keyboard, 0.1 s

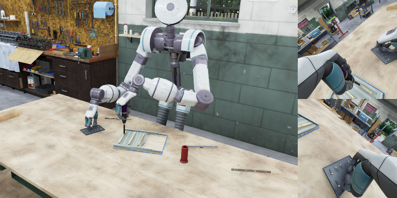R -386 840 1743, 0 100 0, -38 0 -92, 2, tips 24 42 133, 27 75 135, 9 54 93. L -147 686 1613, 3 100 2, 73 -3 69, 23, tips 22 -30 153, 34 -74 154, 9 -75 154. Base. Camera 1608, 1 33 94, 100 -3 0

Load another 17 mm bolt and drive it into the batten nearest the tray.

R> f1 x1 L> x15
